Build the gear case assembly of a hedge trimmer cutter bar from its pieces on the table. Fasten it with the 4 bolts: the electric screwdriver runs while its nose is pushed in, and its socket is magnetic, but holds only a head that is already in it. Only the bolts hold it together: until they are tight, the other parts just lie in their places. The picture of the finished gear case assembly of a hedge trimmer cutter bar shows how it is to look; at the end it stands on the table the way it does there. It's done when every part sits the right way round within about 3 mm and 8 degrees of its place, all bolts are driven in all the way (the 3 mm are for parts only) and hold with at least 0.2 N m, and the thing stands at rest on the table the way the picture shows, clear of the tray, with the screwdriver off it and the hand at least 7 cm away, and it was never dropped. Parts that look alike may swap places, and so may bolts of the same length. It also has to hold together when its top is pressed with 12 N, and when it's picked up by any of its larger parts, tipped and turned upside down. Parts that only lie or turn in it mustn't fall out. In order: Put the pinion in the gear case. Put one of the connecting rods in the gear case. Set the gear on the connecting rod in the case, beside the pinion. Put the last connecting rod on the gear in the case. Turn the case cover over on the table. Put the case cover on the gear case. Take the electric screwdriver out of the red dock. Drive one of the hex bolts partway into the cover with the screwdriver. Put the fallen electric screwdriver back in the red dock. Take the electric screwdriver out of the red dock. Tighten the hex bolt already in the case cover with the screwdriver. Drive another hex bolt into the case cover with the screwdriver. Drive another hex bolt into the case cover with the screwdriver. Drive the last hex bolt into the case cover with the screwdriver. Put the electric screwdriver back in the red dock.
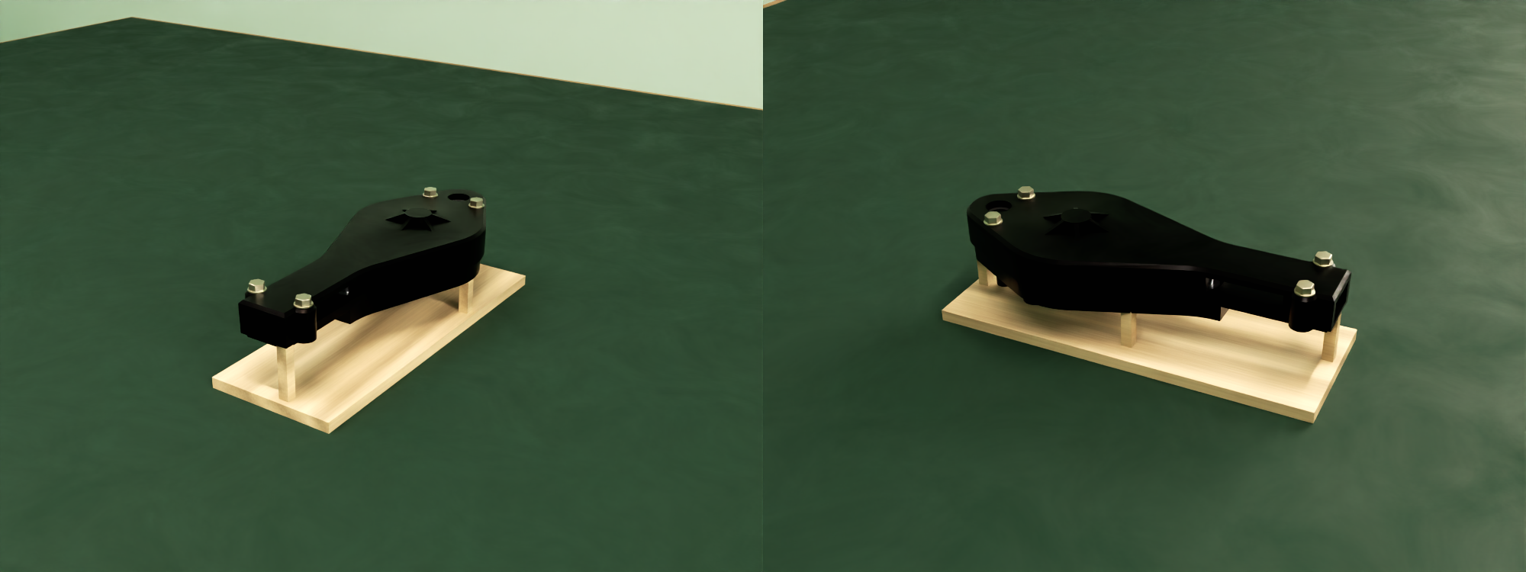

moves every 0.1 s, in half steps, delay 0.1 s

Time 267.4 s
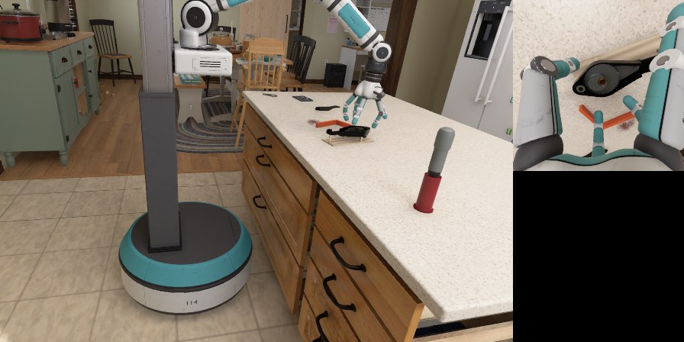C524 R606586571493600500433495574124t500427649i613464629m539554649r459557650l387463629e527465579

Rt500486498m514519497r488516497
Rt500491498
Rm502503499
Rt500497499
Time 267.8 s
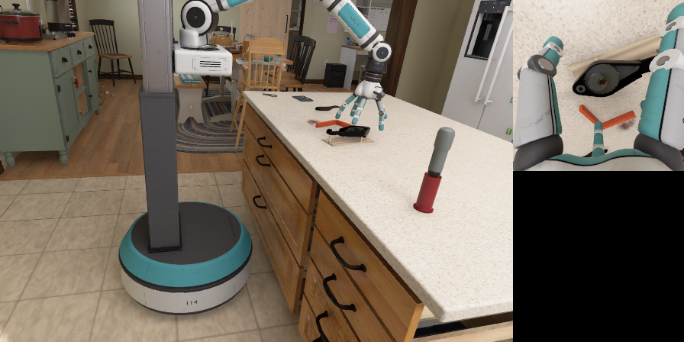C524 R606586571493600500433495574158t500410647i613464629m553572647r447573647l387463629e527465579

hold
hold
hold
R496490500
R492480506500502500500t500501500m499499500r501499500
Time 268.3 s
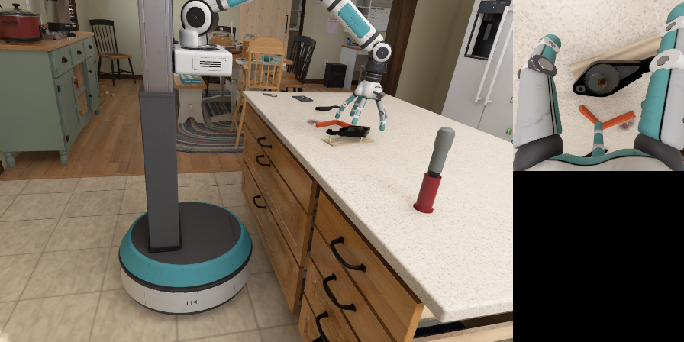C524 R606585571493600500433495574158t500410647i613464629m553573647r447573647l387463629e527465579

R484482529500512498500t500505500m497496500r503496500
R471492556498524498500t500508500m495494500r505493500
R462500578498532500500t500510500m494492500r506492500
R459502592498538500500t500510500m494492500r506491500
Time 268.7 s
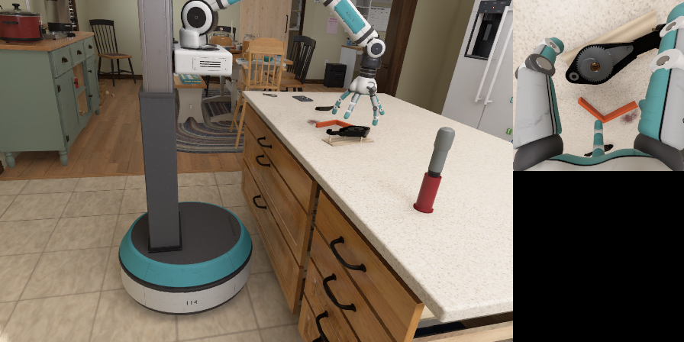C524 R601583582493600500445496583148t500418647i613464629m548566647r452566647l387463629e524459585

R457498596498540500500t500508500m494491500r506491500
R455494595498540500500t500506500m494491500r506491500
R455494591498540500500t500505500m494491500r507491500
R455496591498538500500t500506500m493491500r507491500
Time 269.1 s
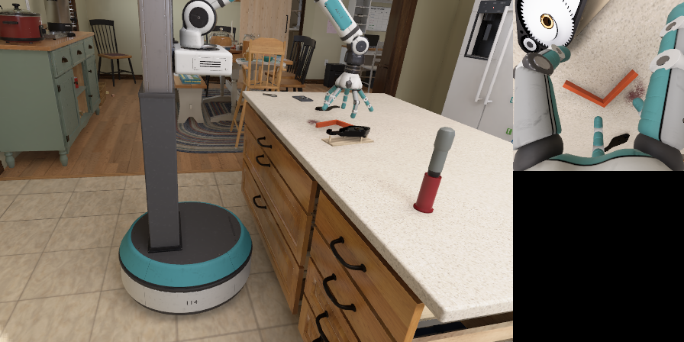C524 R591583603494600500473498596125t500427647i613464629m541556647r459556647l387463629e519453595

R455496591498538500500t500507500m493491500r507491500
R457494593498540500500t500507500m493491500r507491500
R457496595498540500500t500508500m493491500r507491500
R455500595498540500500t500508500m493491500r507491500
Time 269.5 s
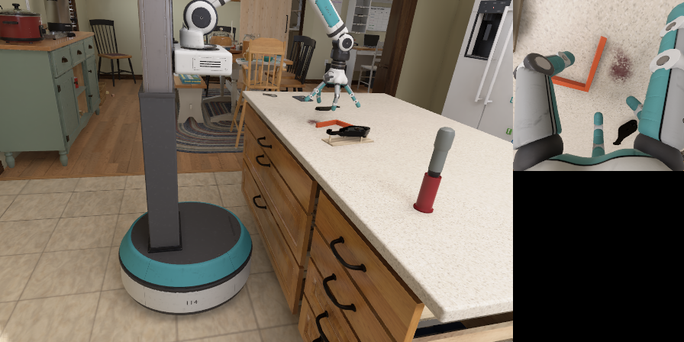C524 R582582624494600500503500600102t500436647i613464629m533546647r467545647l387463629e515449605

R453502593500540500500t500509500m497496500r503496500
R453500591500540500500t500508500m497496500r503496500
R453498591500540500500t500509500
R453498593498540500500t500505500
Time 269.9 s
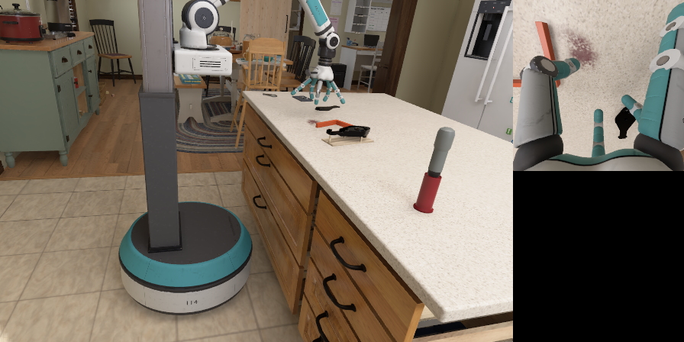C524 R572583645495600500533502594086t500446647i613464629m529540647r471540647l387463629e510448615

R455498595498540500500t500505500
R457500595500540500500t500504499m497496499r502496499l501500501
R457500593500540500500t500510498i497501502m494492498r506492498l505502504
R455496593500538500500t500502500i500500499m500500499r499500500l500501500
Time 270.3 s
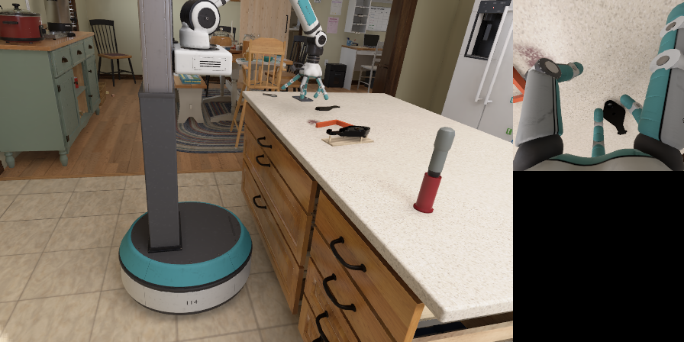C524 R563583666495600500560503580076t500453646i612464630m526536646r473536646l388463630e505449625

R453494593500538500500i501499499m502502500r498502500l499500499
R455498589500540500500
R457500589500540500500
R457500589500540500500t500499500
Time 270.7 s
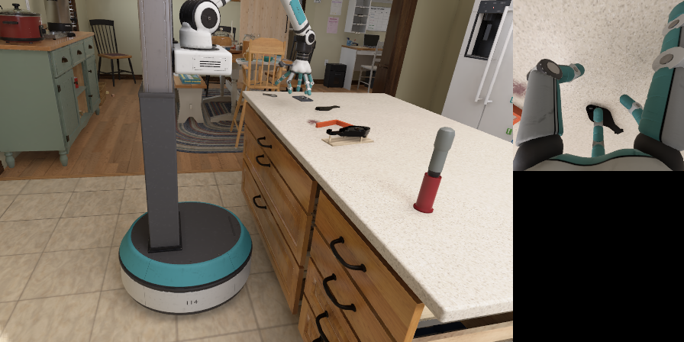C524 R553583686495600501581504559079t500453647i613463629m528538646r472538646l388464629e500452635

R457500589498540500500
R457500587498540500500
R459500586500540500500
R459496588500540500500
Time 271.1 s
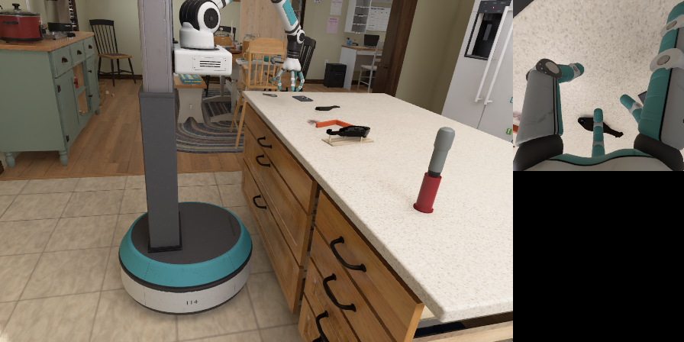C524 R544584706495600500595505531080t500452647i613463629m528538646r472538646l387464629e496457644

R457496593500540500500
R455498595500538498500
R453498595500538498500
R451494595500540500500
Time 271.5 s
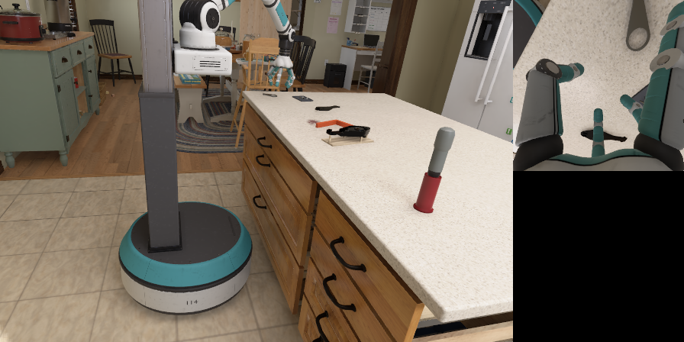C524 R534583727496600500600504502080t500452647i613463629m528538646r472538646l387464629e491466654

R453496595500540500500
R457502593500540500500
R468524572502530500500
R480546541502518500500
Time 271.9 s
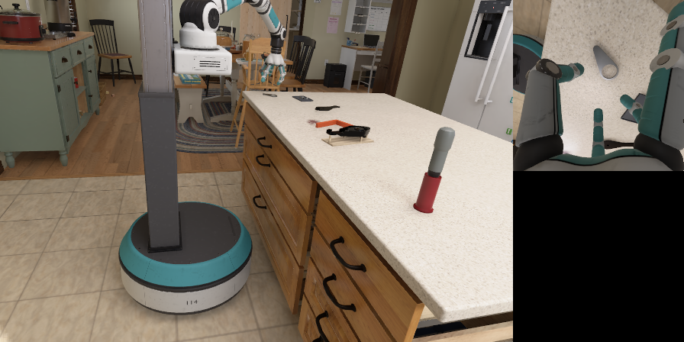C524 R525585747496600501597504474080t500452647i613463629m528538646r472538646l387464629e487480663

R489546515502508500500
R494532502
R498514498
hold
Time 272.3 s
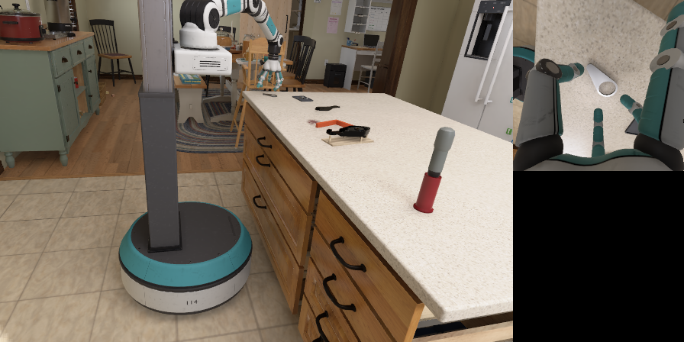C524 R524593749496600501596504471080t500452647i613463629m528538646r472538646l387464629e486487665

hold
hold
hold
R498498496
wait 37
R500500498
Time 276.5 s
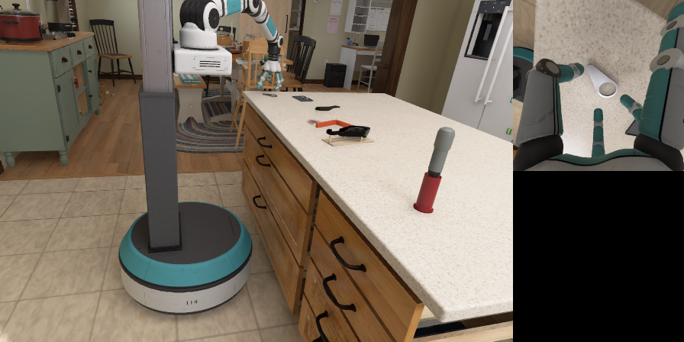C524 R524594749496600501596504471080t500452647i613463629m528538646r472538646l387464629e486486665

R504510500500500498500
R506522500
R502530498
R500532498
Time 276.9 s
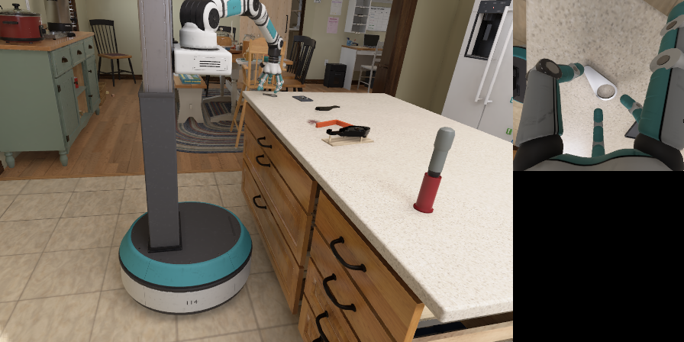C524 R525598750497600501596504471080t500452647i613463629m528538646r472538646l387464629e487491666

R498522500
R498510498
R498500498
R498498498
